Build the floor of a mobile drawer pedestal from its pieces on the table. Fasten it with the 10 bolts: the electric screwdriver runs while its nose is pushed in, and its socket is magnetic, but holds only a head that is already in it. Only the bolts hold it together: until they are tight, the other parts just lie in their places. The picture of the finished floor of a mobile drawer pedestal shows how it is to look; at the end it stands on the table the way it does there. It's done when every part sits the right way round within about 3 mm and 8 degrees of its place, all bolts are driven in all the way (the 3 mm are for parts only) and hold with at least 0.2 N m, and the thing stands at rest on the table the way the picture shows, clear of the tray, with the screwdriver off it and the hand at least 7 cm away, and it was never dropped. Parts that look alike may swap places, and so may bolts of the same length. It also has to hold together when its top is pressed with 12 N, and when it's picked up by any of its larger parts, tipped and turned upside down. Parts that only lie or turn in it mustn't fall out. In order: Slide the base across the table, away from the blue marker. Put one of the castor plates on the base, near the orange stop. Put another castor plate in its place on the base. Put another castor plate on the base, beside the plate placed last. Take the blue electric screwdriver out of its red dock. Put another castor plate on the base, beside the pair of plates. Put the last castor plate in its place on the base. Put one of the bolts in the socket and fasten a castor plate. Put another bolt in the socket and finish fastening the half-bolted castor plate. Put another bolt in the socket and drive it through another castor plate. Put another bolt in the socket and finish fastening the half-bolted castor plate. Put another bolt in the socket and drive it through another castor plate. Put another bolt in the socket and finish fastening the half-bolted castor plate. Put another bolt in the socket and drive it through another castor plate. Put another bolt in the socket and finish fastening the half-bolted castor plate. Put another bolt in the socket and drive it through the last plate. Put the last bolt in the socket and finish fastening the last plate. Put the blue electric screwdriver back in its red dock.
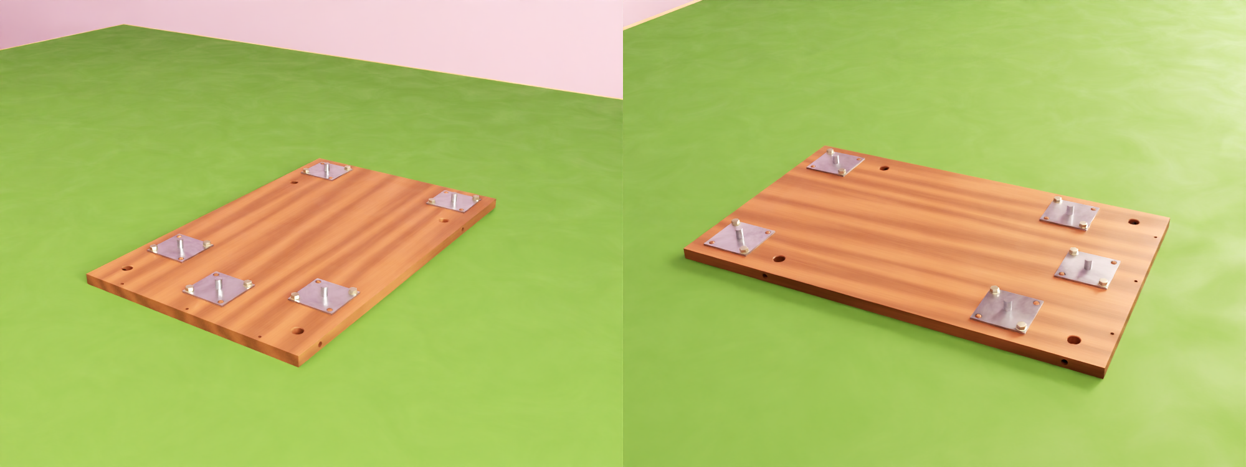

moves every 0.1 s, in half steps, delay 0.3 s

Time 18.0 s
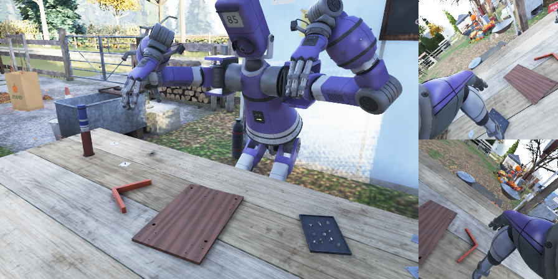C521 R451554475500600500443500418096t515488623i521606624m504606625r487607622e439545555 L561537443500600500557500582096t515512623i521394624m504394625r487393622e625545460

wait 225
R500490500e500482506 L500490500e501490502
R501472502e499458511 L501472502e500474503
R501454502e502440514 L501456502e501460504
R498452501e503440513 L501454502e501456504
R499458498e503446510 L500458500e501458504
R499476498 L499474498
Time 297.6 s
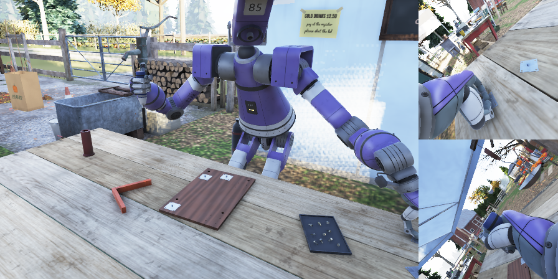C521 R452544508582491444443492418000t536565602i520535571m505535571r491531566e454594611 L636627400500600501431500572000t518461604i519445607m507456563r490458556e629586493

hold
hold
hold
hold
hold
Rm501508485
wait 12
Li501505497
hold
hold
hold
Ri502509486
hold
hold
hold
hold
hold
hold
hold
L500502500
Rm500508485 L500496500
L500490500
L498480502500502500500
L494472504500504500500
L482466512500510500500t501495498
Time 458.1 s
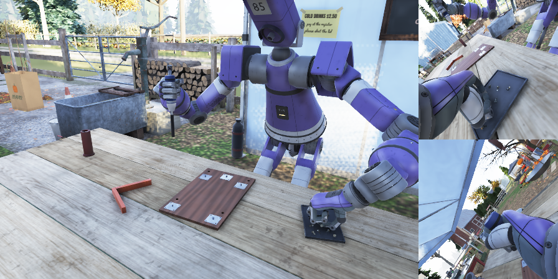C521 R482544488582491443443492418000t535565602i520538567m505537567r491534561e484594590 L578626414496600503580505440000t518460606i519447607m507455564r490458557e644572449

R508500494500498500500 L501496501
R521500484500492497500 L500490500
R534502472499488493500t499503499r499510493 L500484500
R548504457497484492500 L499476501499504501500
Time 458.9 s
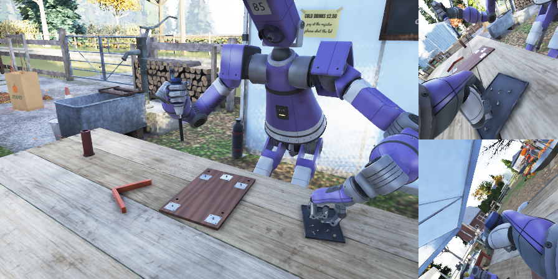C521 R490545481586485452451493413000t535565602i520538567m505537567r491534561e484596585 L577622414495600502579505439000t518460606i519447607m507455564r490458557e645571449

R575510439496476487500i501507491 L469468528473548521500
R575510439494476486500 L468470533472552526500
R573512438493476487500r499510493 L468474533472552531500
R572516439491478489500 L469478531475548537500
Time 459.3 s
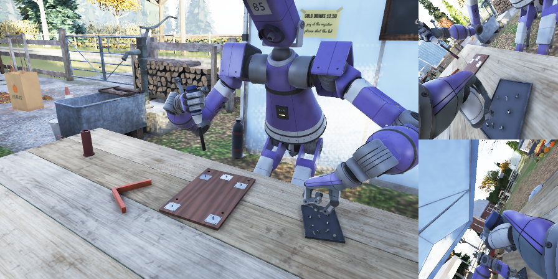C521 R505547469591474469466494406000t535565602i520538567m505537567r490534561e488601570 L572616418485598491563502422000t518460606i519447607m507455564r490458557e646569449

R569516439491478489500 L470484530480548540500
R571514440491478486500t500503498e539502429 L470490530485548544500
R568512443493480487500e523492438 L470496527487548547500
R558512453494484492500e513488450 L469500526492546548500
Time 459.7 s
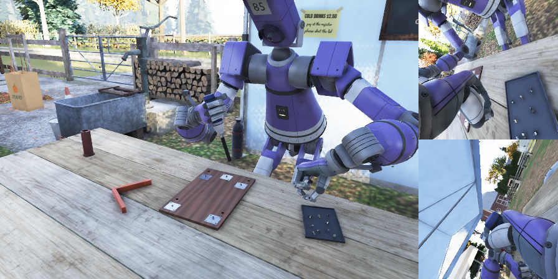C521 R520549457592463486482491402000t535565602i520538567m505537567r490534561e497605553 L565610424458589482531495405000t518460606i519447607m507455564r490458557e648570450

R548512460494488494500m501506491 L468502524497544548500
R540512469497494497500 L468504521500538545500
R534510474 L468504518503534540500
R527506482500498500500t499503498i500507490 L468502516503524528500e462520496
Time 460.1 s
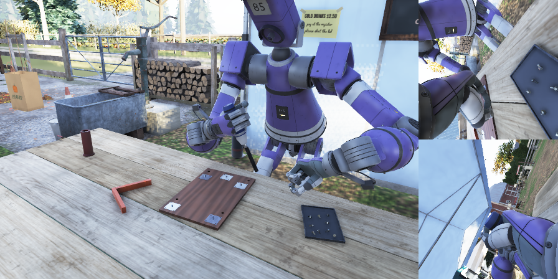C521 R533552446589455502495486401000t535565602i520538567m505537567r490534561e504605540 L557608430427569495500493400000t518460606i519447607m507455564r490458557e647575452

R524504484 L469500511501516518500
R520504489 L476498507500508508500
R514504491500502503500 L483500506
R508502494 L487500504
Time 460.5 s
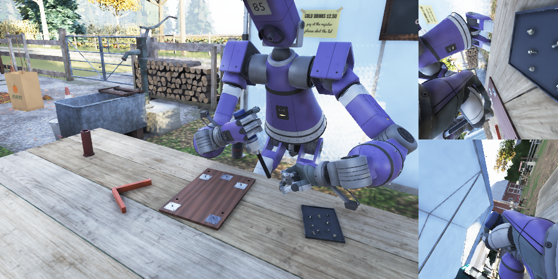C521 R540554441588453505497485401000t535565602i520538567m506537567r490534561e509604534 L550608434413548513480492402000t518460606i519447607m507455564r490458557e639581452

R506500497 L493500501
Rt499503499i501507490
Rm500506491
hold
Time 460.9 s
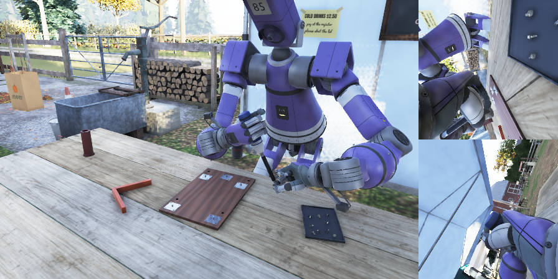C521 R543555440589454504497485401000t535565602i520538567m506537567r490534561e511604532 L547608435413546516478491403000t518460606i519447607m507455564r490458557e635582452

hold
Rt498503498
Ri502507490
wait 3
Rt499503497
Rr500510493
hold
hold
Rr499510493
hold
Rt499503499
hold
Ri501507490
hold
hold
Lt500497499
hold
Rr498510493 L500498497
L501494496
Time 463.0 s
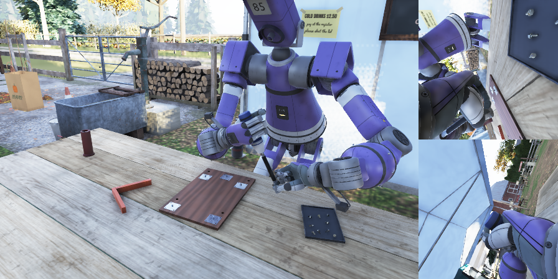C521 R543555440589454504497485401000t535565602i520538567m505537567r491534561e511604532 L546608435413546516478491403000t518460606i519447607m507455564r490458557e635582452

L503490494
L504490493
L503490492
L501492493
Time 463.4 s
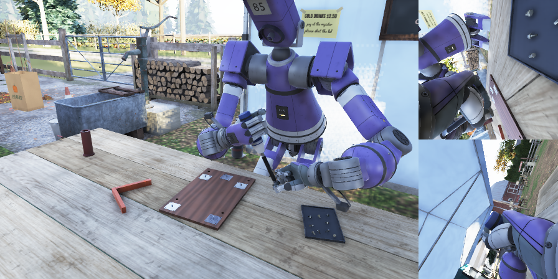C521 R543555440589454504497485401000t535565602i520538567m505537567r490534561e511604532 L546608435413546516478491403000t518460606i519447607m507455564r490458557e635582451

L503490494
Rr499510493 L503490494
hold
Ri500507490 L499496501
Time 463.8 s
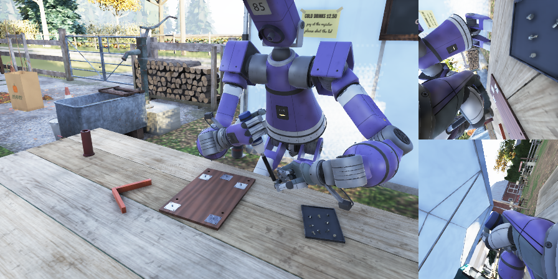C521 R543555440589454504497485401000t535565602i520538567m505537567r490534561e511604532 L547605433413546516478491403000t518460606i519447607m507455564r490458557e635581451

hold
L499496504
Rt499503497
L500498503
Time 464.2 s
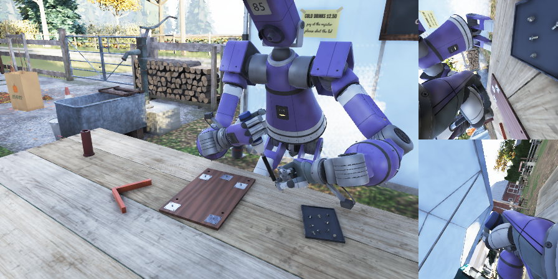C521 R543555440589454504497485401000t535565602i520538567m505537567r490534561e511604532 L547604433413546516478491403000t518460606i519447607m507455564r490458557e635581450

Ri501507490r500510493 L500498503
L500496503
L500496503
Rt499502499 L499496504
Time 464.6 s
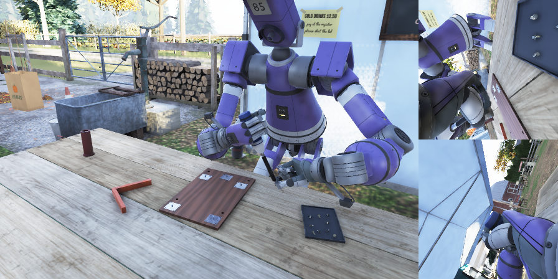C521 R543555440589454504497485401000t535566601i519538567m505537567r490534561e511604532 L547604433413546516478491403000t518460606i519447607m507455564r490458557e635581450

Ri502507490 L500500500t500497498
hold
hold
hold
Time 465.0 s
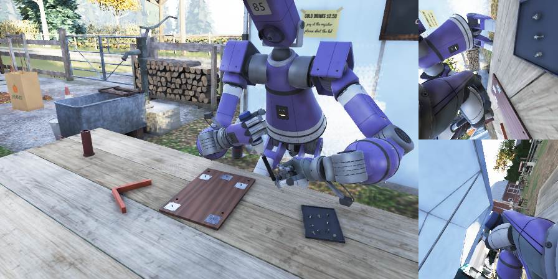C521 R543555440589454504497485401000t535566601i520538567m505537567r491534561e511604532 L547603434413546516478491403000t518460606i519447607m507455564r490458557e635581450

Rr499510492
Rt499502499
hold
Rr498510493 Lt500496498i501504498
L496500499t500495497i501505497r500499499
L494498497m500500499
L493496499
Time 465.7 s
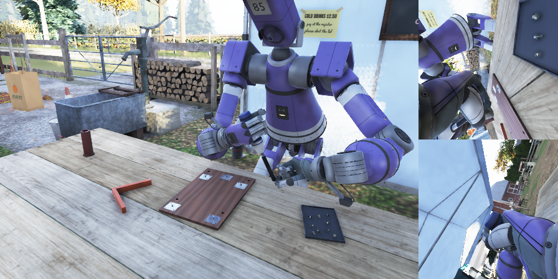C521 R543555440589454504497485401000t535565601i520538567m505537567r491534561e511604532 L547603434413546516478491403000t518460606i519447607m507455564r490458557e635581450

Ri501507491 L494496500r500500499
L494494500
Rt499503499 L494494500
Rr499510493 L492492500
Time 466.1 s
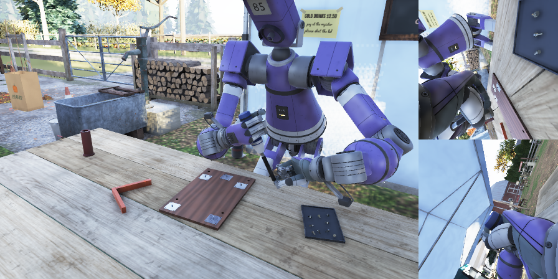C521 R543555440589454504497485401000t535565602i520538567m505537567r490534561e511604532 L546603433413546516478491403000t518460606i519447607m507455563r490457556e634581450

L492492500
L493490501
L492490503
L490490501
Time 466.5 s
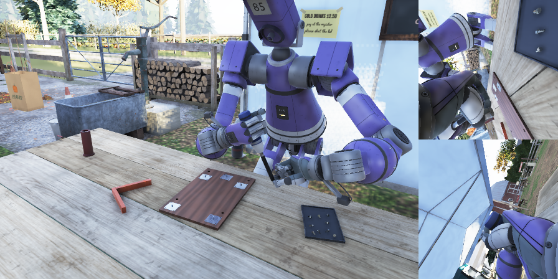C521 R543554440589455504497485401000t535565602i520538567m505537567r490534561e510604532 L545602433413546516478491403000t519459605i519447607m507455563r490457556e633581450

hold
L494492500
Lt498496499
Lt498497499i501504498r500500501
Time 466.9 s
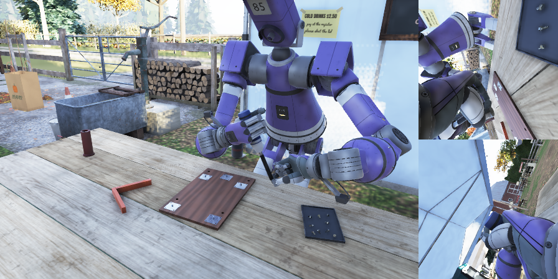C521 R542554440590456504496485401000t535565602i520538568m505537567r490534561e510603532 L544601434413547516478492403000t519459605i519447607m507455563r490457556e633581449

Lt498498499i501503499m500500502
Lr500501502
Rt499503497 Li500503498m500500503r500501502
Ri500507490 Lt498497498r500501502
